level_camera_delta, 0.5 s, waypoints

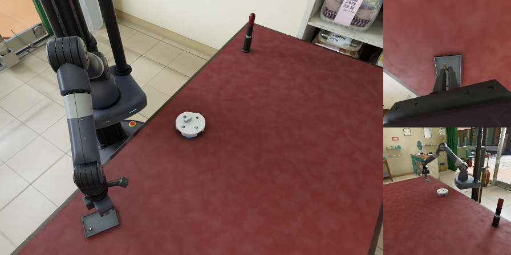R -289 910 368, -2 100 -5, 59 -3 -81, 8. Base. Camera 966, 0 78 62, 100 0 0

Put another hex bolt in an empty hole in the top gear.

R590477648451464522492 B500500500
